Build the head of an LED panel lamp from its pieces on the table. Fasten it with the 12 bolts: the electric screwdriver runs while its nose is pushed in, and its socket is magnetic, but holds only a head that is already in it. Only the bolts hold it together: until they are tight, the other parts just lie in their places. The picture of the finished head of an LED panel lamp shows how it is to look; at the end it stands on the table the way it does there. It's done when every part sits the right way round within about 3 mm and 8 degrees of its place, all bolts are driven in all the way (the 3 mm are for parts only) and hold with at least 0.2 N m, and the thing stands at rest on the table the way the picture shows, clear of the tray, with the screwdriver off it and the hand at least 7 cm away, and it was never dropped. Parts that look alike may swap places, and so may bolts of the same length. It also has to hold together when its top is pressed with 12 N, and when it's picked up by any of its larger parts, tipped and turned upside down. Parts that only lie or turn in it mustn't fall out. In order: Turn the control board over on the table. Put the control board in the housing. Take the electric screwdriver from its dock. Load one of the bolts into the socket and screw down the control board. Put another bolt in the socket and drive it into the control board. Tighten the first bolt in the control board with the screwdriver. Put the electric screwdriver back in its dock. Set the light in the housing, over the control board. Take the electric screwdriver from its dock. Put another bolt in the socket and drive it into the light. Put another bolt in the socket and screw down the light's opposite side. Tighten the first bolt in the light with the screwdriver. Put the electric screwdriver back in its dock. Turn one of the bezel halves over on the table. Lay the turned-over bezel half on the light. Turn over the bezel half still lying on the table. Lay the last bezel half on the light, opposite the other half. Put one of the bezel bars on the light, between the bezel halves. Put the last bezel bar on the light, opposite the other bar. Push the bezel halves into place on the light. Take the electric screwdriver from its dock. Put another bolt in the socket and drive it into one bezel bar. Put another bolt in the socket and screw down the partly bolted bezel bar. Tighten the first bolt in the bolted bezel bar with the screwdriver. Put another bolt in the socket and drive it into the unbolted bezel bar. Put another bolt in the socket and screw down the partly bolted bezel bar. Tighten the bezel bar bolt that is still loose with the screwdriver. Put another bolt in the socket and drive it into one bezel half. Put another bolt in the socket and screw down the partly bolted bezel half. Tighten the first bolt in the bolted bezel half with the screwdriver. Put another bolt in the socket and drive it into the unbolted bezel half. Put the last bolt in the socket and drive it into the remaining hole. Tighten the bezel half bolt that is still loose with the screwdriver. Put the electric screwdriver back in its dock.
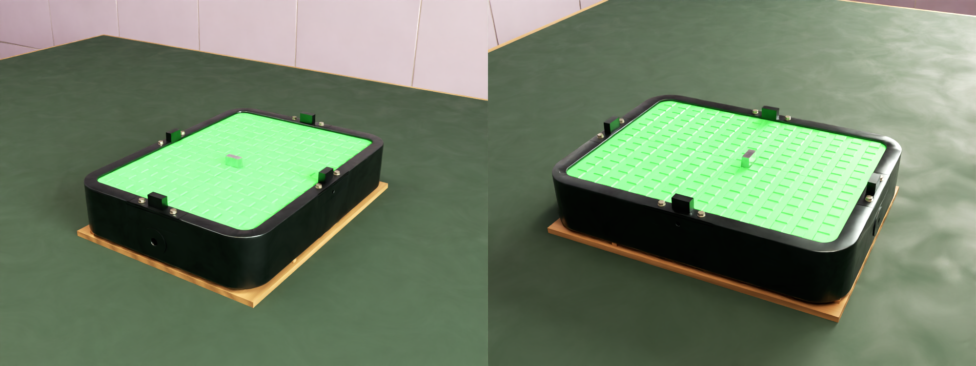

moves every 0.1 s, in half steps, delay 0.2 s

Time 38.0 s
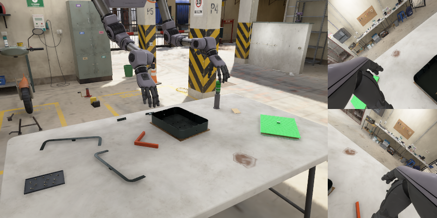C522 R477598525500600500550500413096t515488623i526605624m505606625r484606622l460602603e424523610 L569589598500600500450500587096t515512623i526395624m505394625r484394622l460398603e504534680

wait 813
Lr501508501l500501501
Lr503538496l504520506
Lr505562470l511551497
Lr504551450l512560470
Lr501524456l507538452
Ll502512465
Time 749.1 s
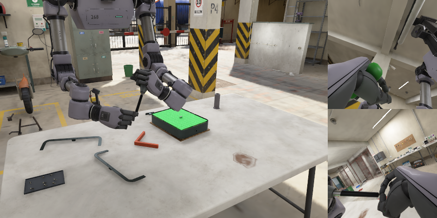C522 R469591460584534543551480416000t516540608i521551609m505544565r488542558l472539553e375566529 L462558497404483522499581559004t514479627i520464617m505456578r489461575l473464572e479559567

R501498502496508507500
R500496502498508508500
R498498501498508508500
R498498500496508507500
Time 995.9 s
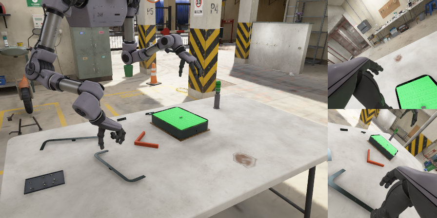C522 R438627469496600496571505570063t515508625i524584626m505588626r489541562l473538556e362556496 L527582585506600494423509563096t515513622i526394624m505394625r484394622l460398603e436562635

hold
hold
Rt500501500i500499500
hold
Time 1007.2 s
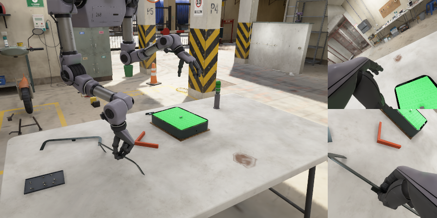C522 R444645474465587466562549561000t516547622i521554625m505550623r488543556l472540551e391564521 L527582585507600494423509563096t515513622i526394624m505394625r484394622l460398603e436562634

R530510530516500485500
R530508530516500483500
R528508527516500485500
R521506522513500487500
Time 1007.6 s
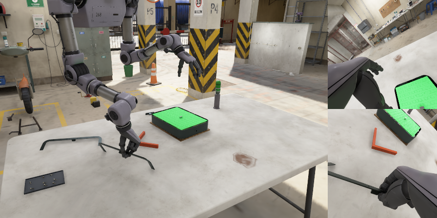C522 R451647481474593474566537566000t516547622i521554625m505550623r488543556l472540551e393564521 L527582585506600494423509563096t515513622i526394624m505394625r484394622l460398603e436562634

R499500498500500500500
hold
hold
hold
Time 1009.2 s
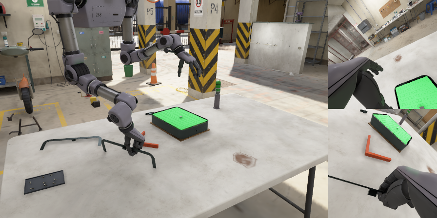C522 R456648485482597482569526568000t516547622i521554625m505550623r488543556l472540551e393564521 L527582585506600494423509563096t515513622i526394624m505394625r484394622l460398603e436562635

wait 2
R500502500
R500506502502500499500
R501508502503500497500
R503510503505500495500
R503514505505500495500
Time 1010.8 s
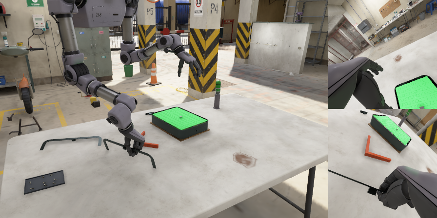C522 R456649485483597483569524568000t515547622i521554625m505550623r488543556l472540551e393564520 L527582585506600494423509563096t515513622i526394624m505394625r484394622l460398603e436562635

R500496502500500502500
R501494504
R508494508500500502500
R515496516
R520498521
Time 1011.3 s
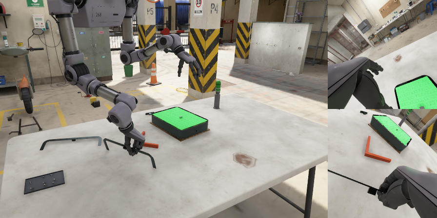C522 R457648486482597483569525568000t515547622i521554625m505550623r488543556l472540551e393564521 L527582585506600494423509563096t515513622i526394624m505394625r484394622l460398603e436562635

R520502521
R515504516
R510504511
hold
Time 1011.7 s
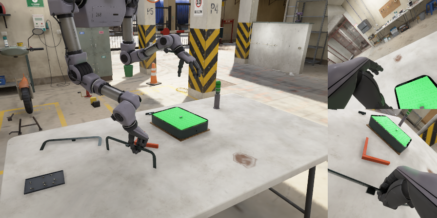C522 R460648490482597483569525568000t515547622i521554625m505550623r488543556l472540551e397563524 L527582585506600494423509563096t515513622i526394624m505394625r484394622l460398603e436562634

hold
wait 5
R502504500
R502508500502502499500
R503512503505502497500
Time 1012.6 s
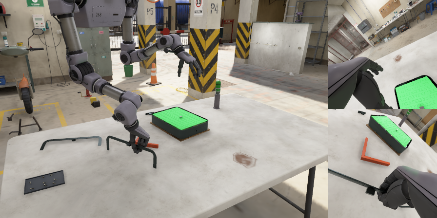C522 R461648491482597482568525568000t515546622i521554625m505550623r488543556l472540551e397563525 L527582585506600494423509563096t515513622i526394624m505394625r484394622l460398603e436562635

R503514503505500495500
R503512503505500495500
R498498500500500502500
Rt502515493
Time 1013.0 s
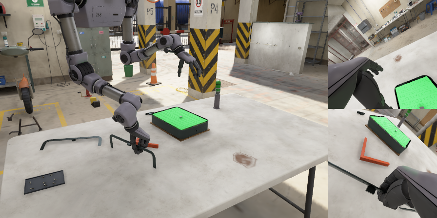C522 R462650491485598485569521569000t515546622i521554625m505550623r488543555l472540551e397563523 L527582585506600494423509563096t515513622i526394624m505394625r484394622l460398603e436562635

hold
hold
hold
R500500500
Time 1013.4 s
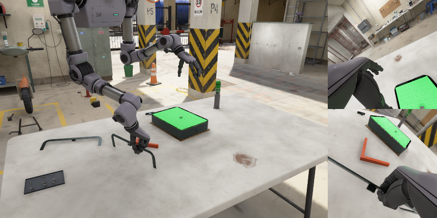C522 R462649491484597484569523569000t515547622i521554625m505550623r488543556l472540551e397563524 L527582585506600494423509563096t515513622i526394624m505394625r484394622l460398603e436562635

hold
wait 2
R499496498500500502500
R500492500497500503500
R505490503
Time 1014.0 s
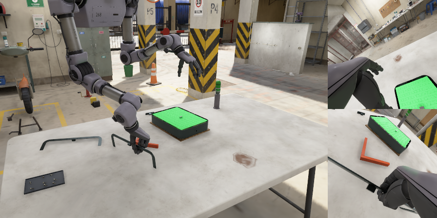C522 R461649491483597484569523569000t515547622i521554625m505550623r488543556l472540551e397563524 L527582585506600494423509563096t515513622i526394624m505394625r484394622l460398603e436562635

R510492511498500501500
R517496516
R521500522500500502500
R518502519
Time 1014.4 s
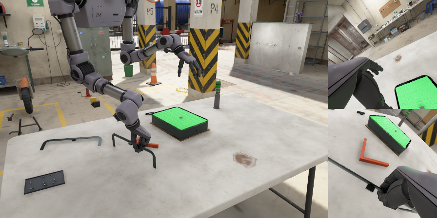C522 R463647493482597482569525568000t515547622i521554625m505550623r488543556l472540551e399563526 L527582585506600494423509563096t515513622i526394624m505394625r484394622l460398603e436562634

R512502511
R505502505
hold
R500500500
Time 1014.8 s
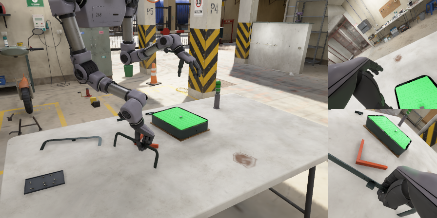C522 R466648496481597482568526568000t515547622i521554625m505550623r488543556l472540551e402562528 L527582585506600494423509563096t515513622i526394624m505394625r484394622l460398603e436562634

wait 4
R502504500500500498500
R503508503503500497500
R503512503505500495500
R503512503505500495500
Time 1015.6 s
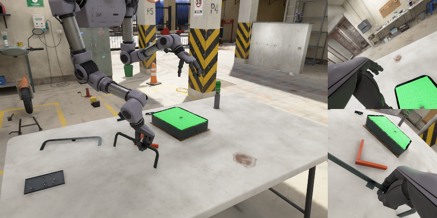C522 R467648496482597483569525568000t515547622i521554625m505550623r488543556l472540551e402562528 L527582585506600494423509563096t515513622i526394624m505394625r484394622l460398603e436562635

R498500500500500500500
hold
hold
hold
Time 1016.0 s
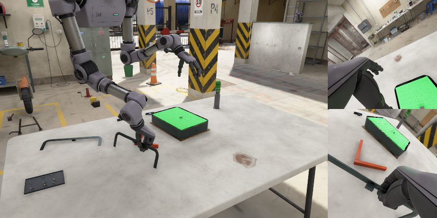C522 R467649496484597484569523569000t515547622i521554625m505550623r488543556l472540551e402562527 L527582585506600494423509563096t515513622i526394624m505394625r484394622l460398603e436562635

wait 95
R502500500
R503500503502500499500
R507500506503500497500
R509500506503502495500
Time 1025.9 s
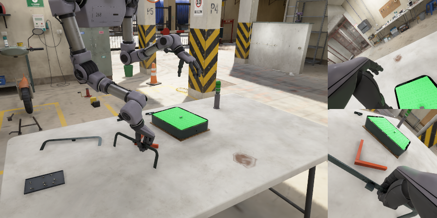C522 R467649497484598485569522569000t515547622i521554625m505550623r488543556l472540551e402562527 L527582585506600494423509563096t515513622i526394624m505394625r484394622l460398603e436562635

R508500508505502495500
R506502508505500495500
R507502506505500495500
R509504506505500495500
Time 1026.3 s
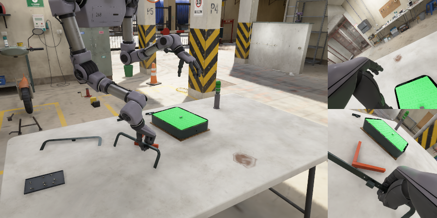C522 R469649498488598488570517569000t515547622i521554625m505550623r488543556l472540551e402562527 L527582585506600494423509563096t515513622i526394624m505394625r484394622l460398603e436562635

R506504508506500493500
R506504508506500493500
R506504508506500493500
R507506506505500495500
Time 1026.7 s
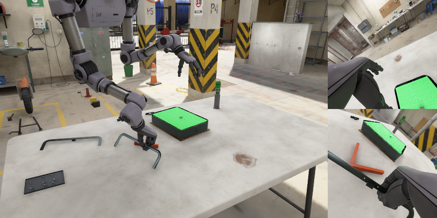C522 R471650500492599492571512570000t515547622i521554625m505550623r488543556l472540551e402563526 L527582585506600494423509563096t515513622i526394624m505394625r484394622l460398603e436562635

R505508505505500495500
R503510505505500495500
R503510505505500495500
R502510500
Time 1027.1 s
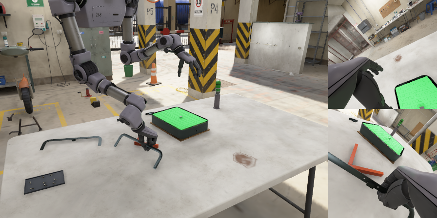C522 R472652501496600496571506570000t515547622i521554625m505550623r488543556l472540551e402562524 L527582585506600494423509563096t515513622i526394624m505394625r484394622l460398603e436562635

R500510500
R500510498
R498510500
R499510498
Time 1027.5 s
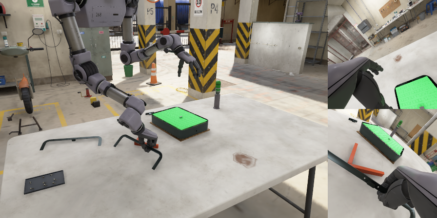C522 R472654501497600497571505570000t515547622i521554625m505550623r488543556l472540551e403562523 L527582585506600494423509563096t515513622i526394624m505394625r484394622l460398603e436562635

R497510497
R497510497
R497510497
R497508497500500502500
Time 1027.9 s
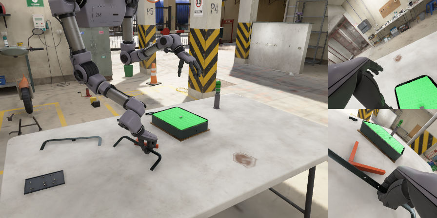C522 R472656501497600497571505570000t515547622i521554625m505550623r488543556l472540551e404562521 L527582585506600494423509563096t515513622i526394624m505394625r484394622l460398603e436562635

hold
hold
hold
hold
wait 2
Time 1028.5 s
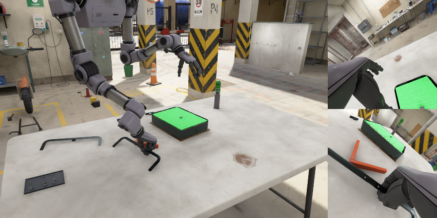C522 R471657501496600497571505570000t515547622i521554625m505550623r488543556l472540551e404562521 L527582585506600494423509563096t515513622i526394624m505394625r484394622l460398603e436562635

Rt502511495i499491496m500496498
Rt501504499i500497499m500499500
Rt500499500i500501500m500501500
hold
Rt500499500
Ri500500499m500501500
Rt499498500i500502500m500503500
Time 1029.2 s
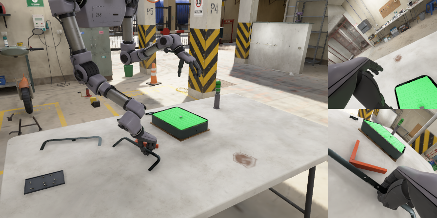C522 R471657501496600497571505570000t516545622i521556626m505551623r488543556l472540551e404562521 L527582585506600494423509563096t515513622i526394624m505394625r484394622l460398603e436562635

hold
Ri500501500
Rt500499500
hold
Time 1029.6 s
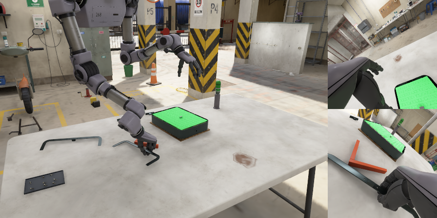C522 R471657501496600497571505570000t515543622i521558626m505554623r488543556l472540551e404562521 L527582585506600494423509563096t515513622i526394624m505394625r484394622l460398603e436562635

Rt500495501i500503500m500504501r500498503l500499503
Rt500493502m500505502r500499505l500499504
Rt500492502m500505502r500499505l500499505
Rr500499505l500499504
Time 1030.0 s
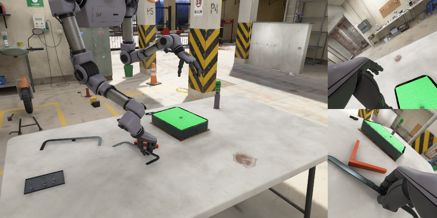C522 R471657501496600497571505570006t515539623i522561625m505558624r488542559l473539553e404562521 L527582585506600494423509563096t515513622i526394624m505394625r484394622l460398603e436562635

Rt500494501i500502500m500504501r500499504l500499504
Rt500496500r500499504
Ri500502500m500503500
Rl500500501
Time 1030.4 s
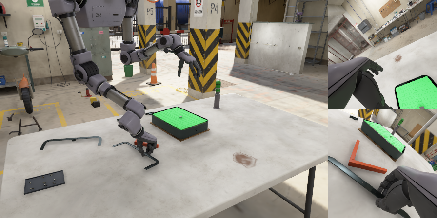C522 R471657500496600497571505570016t515531624i522563625m505562626r489541565l473538559e404562521 L527582585506600494423509563096t515513622i526394624m505394625r484394622l460398603e436562635

Rt500499500
Rt500498500i500501500m500501500
Rt500497500i500502500m500502500
Ri500502500
hold
Rt500499500i500501500m500501500
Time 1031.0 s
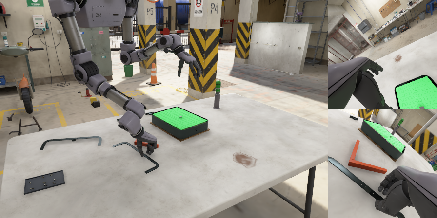C522 R471657501496600497571505570023t515528624i522566625m505566625r489540566l473538559e404562521 L527582585506600494423509563096t515513622i526394624m505394625r484394622l460398603e436562635

R500498500t500499500i500502500m500502500
R502494500
R502480499i500501500m500501500
R500466498
R500456500
R500456500
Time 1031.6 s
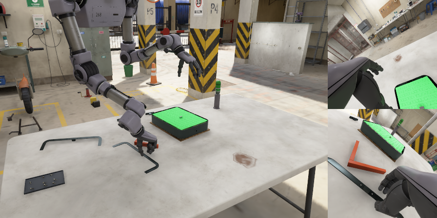C522 R472654500496600496571505570026t515527624i522568626m505568625r489540566l473538559e402563522 L527582585506600494423509563096t515513622i526394624m505394625r484394622l460398603e436562635

R500472500
hold
hold
hold
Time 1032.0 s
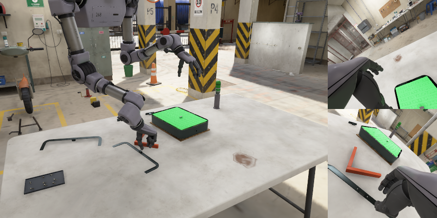C522 R471647500496600496571505570026t515527624i522568626m505568625r489540566l473538559e400563525 L527582585506600494423509563096t515513622i526394624m505394625r484394622l460398603e436562635

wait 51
Rt500499500i500501500
Rt500492502i501510502m500493496
Rt500478502i502523502m500479478
Rt500469500i503530500m500477462
Rt500471497i502525497m500487460
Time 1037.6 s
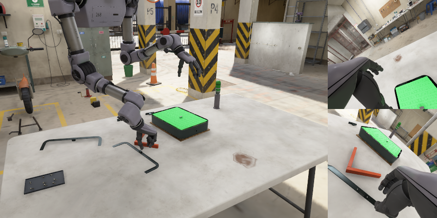C522 R472647500496600497571505570032t515522625i523575627m505562622r489540566l473538559e400563525 L527582585506600494423509563096t515513622i526394624m505394625r484394622l460398603e436562635

Rm500497474
hold
Rm500500496
Rm500500498
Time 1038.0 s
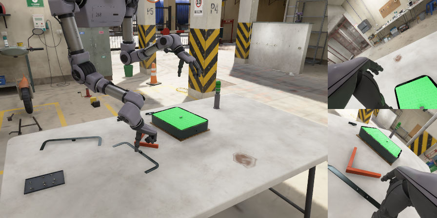C522 R472647500496600497571505570069t515490624i526603625m505543577r489540566l473538559e400563525 L527582585506600494423509563096t515513622i526394624m505394625r484394622l460398603e436562635

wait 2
Rt501503501i500499500
Rt501508501i500496500
R498500500500502500500t500511501i499494500
R496500499500504500500t500511500i500494499
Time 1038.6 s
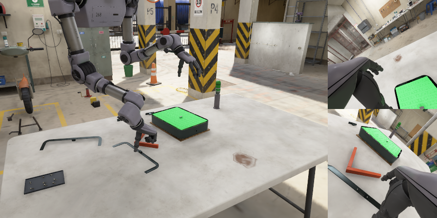C522 R472647500496600497571505570067t515490624i525601626m505543574r489540566l473538559e400563525 L527582585506600494423509563096t515513622i526394624m505394625r484394622l460398603e436562635

R492498498502508499500t500510496i500494499
R486498497502510499500t500510491i499493497
R481500493502512499500t500510487i499491493
R482502491502514499500t500510488i499491489
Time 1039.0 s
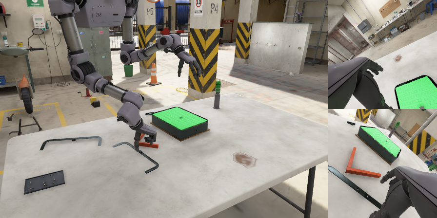C522 R470647500497600498574504567047t515506622i525592626m505543574r489540566l473538559e397563525 L527582585506600494423509563096t515513622i526394624m505394625r484394622l460398603e436562635

R482504491504514499500t500510493i500491487
R480508489502514499500t500510497i499491491
R479512487500514498500i499491496
R477516486500514498500t500501499i500501500
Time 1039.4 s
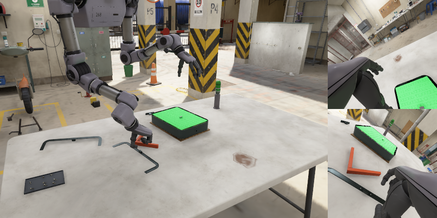C522 R466647498497600500580502559027t515519609i524578612m505543574r489540566l473538559e392564524 L527582585506600494423509563096t515513622i526394624m505394625r484394622l460398603e436562635

R477516484500514498500t501507498i500495498m500500498r500500499l500500499 L500502500
R477518486500514498500t501513496i499490495m500500497r500500497l500500497
R475520486500514498500t502520493i499482491m500500497
R477520484499514498500t501514495i499488495m500500497r500500497l500500498
